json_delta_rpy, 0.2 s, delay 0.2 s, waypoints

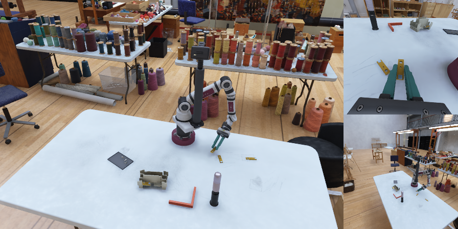R -106 235 49, 78 34 -52, 40 -92 0, 18. Camera 774 1251 1174, -40 -73 -55, -88 48 0

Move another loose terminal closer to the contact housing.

{"arm": {"position": {"x": 18.2, "y": -13.9, "z": -18.8}, "rotation": {"roll": -0.2, "pitch": -0.4, "yaw": -1.9}, "grip": 0.13}}
